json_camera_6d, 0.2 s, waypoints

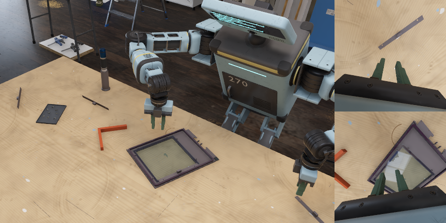R -39 61 1401, -4 81 59, 99 10 -6, 29. L 465 268 1169, -4 80 60, -36 55 -75, 30. Base. Camera 989, 4 -80 -59
{"right": {"position": [-0.039, 0.061, 1.401], "rotation": [0.105, -0.580, 0.808, 0.994, 0.095, -0.061], "gripper": 0.029}, "left": {"position": [0.465, 0.268, 1.169], "rotation": [0.931, 0.246, -0.269, -0.362, 0.549, -0.754], "gripper": 0.030}, "base": [0.000, 0.000, 0.000]}

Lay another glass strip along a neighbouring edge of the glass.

{"right": {"position": [-0.062, 0.026, 1.432], "rotation": [0.285, -0.560, 0.778, 0.958, 0.200, -0.207], "gripper": 0.029}, "left": {"position": [0.489, 0.284, 1.163], "rotation": [0.998, 0.053, -0.016, -0.045, 0.596, -0.802], "gripper": 0.030}, "base": [0.000, 0.000, 0.000]}
